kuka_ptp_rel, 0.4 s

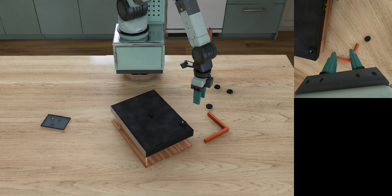R joints -34 44 2 100 -3 36 -22, 409 266 153, 1 1 -100, -87 50 0, 41. Camera 1460 63 1033, -77 -1 -64, -1 100 -1

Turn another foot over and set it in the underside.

PTP_REL {A1 -6.33, A2 0.52, A3 1.02, A4 7.89, A5 1.32, A6 -14.35, A7 5.94}
GRIP(43.8)
